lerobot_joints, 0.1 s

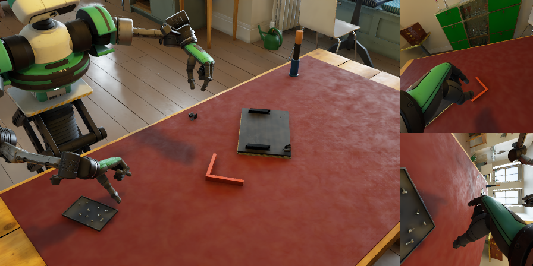R joints 60 21 -37 66 89 -83 -119, 605 -59 837, 43 40 -81, -65 76 3, 72, tips 15 -12 123, 15 105 124, 6 44 74, -10 40 66, -21 39 59. L joints 79 59 -44 106 60 -84 63, 592 265 1071, 18 -29 -94, -93 -37 -6, 11, tips 15 -29 125, 15 -65 126, 6 -44 74, -10 -40 67, -21 -39 60. Torso joints 206. Base. Camera 1487 -511 1720, -61 54 -58, 66 75 0
{"right_j1.pos": 59.8, "right_j2.pos": 21.2, "right_j3.pos": -36.5, "right_j4.pos": 66.0, "right_j5.pos": 89.2, "right_j6.pos": -83.4, "right_j7.pos": -119.2, "right_grip.pos": 75, "right_thumb_x.pos": 14.9, "right_thumb_y.pos": -12.3, "right_thumb_z.pos": 122.9, "right_index_x.pos": 15.3, "right_index_y.pos": 105.5, "right_index_z.pos": 123.6, "right_middle_x.pos": 6.2, "right_middle_y.pos": 44.0, "right_middle_z.pos": 73.9, "right_ring_x.pos": -9.8, "right_ring_y.pos": 40.3, "right_ring_z.pos": 65.9, "right_little_x.pos": -21.0, "right_little_y.pos": 39.0, "right_little_z.pos": 59.5, "left_j1.pos": 79.2, "left_j2.pos": 59.4, "left_j3.pos": -43.8, "left_j4.pos": 105.8, "left_j5.pos": 59.8, "left_j6.pos": -84.2, "left_j7.pos": 63.1, "left_grip.pos": 12, "left_thumb_x.pos": 15.1, "left_thumb_y.pos": -28.5, "left_thumb_z.pos": 124.8, "left_index_x.pos": 15.3, "left_index_y.pos": -65.5, "left_index_z.pos": 125.8, "left_middle_x.pos": 6.1, "left_middle_y.pos": -44.1, "left_middle_z.pos": 73.7, "left_ring_x.pos": -9.9, "left_ring_y.pos": -39.8, "left_ring_z.pos": 66.5, "left_little_x.pos": -20.9, "left_little_y.pos": -39.3, "left_little_z.pos": 59.7, "t1.pos": 205.8, "forward.pos": 0.0, "left.pos": 0.0, "turn_left.pos": 0.0}

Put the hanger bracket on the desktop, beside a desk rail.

{"right_j1.pos": 59.8, "right_j2.pos": 21.2, "right_j3.pos": -36.5, "right_j4.pos": 66.0, "right_j5.pos": 89.2, "right_j6.pos": -83.4, "right_j7.pos": -119.2, "right_grip.pos": 69, "right_thumb_x.pos": 14.9, "right_thumb_y.pos": -6.3, "right_thumb_z.pos": 124.9, "right_index_x.pos": 15.3, "right_index_y.pos": 99.5, "right_index_z.pos": 125.6, "right_middle_x.pos": 6.1, "right_middle_y.pos": 44.0, "right_middle_z.pos": 74.1, "right_ring_x.pos": -9.8, "right_ring_y.pos": 40.2, "right_ring_z.pos": 66.0, "right_little_x.pos": -20.9, "right_little_y.pos": 39.1, "right_little_z.pos": 59.6, "left_j1.pos": 79.2, "left_j2.pos": 59.4, "left_j3.pos": -43.8, "left_j4.pos": 105.8, "left_j5.pos": 59.8, "left_j6.pos": -84.2, "left_j7.pos": 63.1, "left_grip.pos": 12, "left_thumb_x.pos": 15.2, "left_thumb_y.pos": -28.3, "left_thumb_z.pos": 124.9, "left_index_x.pos": 14.5, "left_index_y.pos": -65.6, "left_index_z.pos": 125.7, "left_middle_x.pos": 6.0, "left_middle_y.pos": -44.3, "left_middle_z.pos": 73.1, "left_ring_x.pos": -10.0, "left_ring_y.pos": -39.9, "left_ring_z.pos": 66.5, "left_little_x.pos": -21.3, "left_little_y.pos": -39.7, "left_little_z.pos": 58.8, "t1.pos": 205.8, "forward.pos": -0.2, "left.pos": -0.1, "turn_left.pos": 0.0}
